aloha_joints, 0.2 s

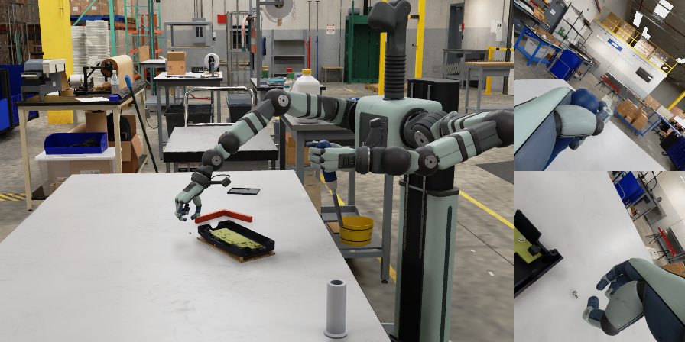R joints 107 0 14 56 9 -14 -13, 703 -138 39, 0 0 -100, 99 13 0, 6, tips 15 26 90, 15 53 92, 5 37 62, -8 34 55. L joints 154 77 10 100 -21 -18 10, 567 335 321, 34 -94 1, -94 -34 0, 0, tips 30 -54 86, 17 -29 65, 5 -27 63, -7 -23 59. Torso joints 643. Base. Camera 1300 1561 589, -43 -88 -22, -90 44 -1
[2.685, 1.345, 0.183, 1.738, -0.370, -0.308, 0.166, 0.00, 0.030, -0.054, 0.086, 0.017, -0.029, 0.065, 0.005, -0.027, 0.063, -0.007, -0.023, 0.059, 1.870, 0.006, 0.248, 0.983, 0.158, -0.237, -0.232, 0.07, 0.015, 0.026, 0.090, 0.015, 0.053, 0.092, 0.005, 0.037, 0.062, -0.008, 0.034, 0.055, 0.643, 0.000, 0.000, 0.000]

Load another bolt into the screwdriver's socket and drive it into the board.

[2.693, 1.344, 0.180, 1.739, -0.363, -0.308, 0.165, 0.00, 0.028, -0.064, 0.080, 0.017, -0.037, 0.043, 0.005, -0.037, 0.045, -0.009, -0.038, 0.044, 1.870, 0.007, 0.248, 0.984, 0.158, -0.237, -0.232, 0.08, 0.015, 0.026, 0.091, 0.015, 0.052, 0.092, 0.005, 0.037, 0.063, -0.008, 0.034, 0.056, 0.644, 0.000, 0.000, 0.000]
